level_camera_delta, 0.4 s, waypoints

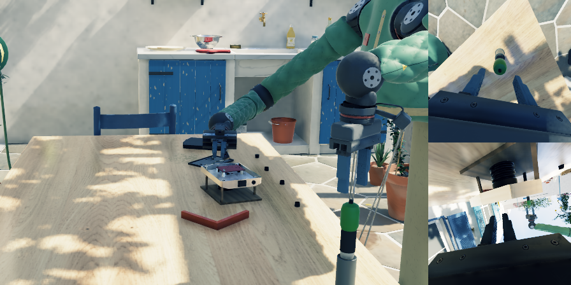R 22 484 1854, -4 24 -97, 100 1 -4, 13. L 273 347 1124, 0 100 0, -68 0 -73, 60. Camera 593, 0 24 97, 100 -2 0

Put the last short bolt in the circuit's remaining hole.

R499496502500500500500 L500500500
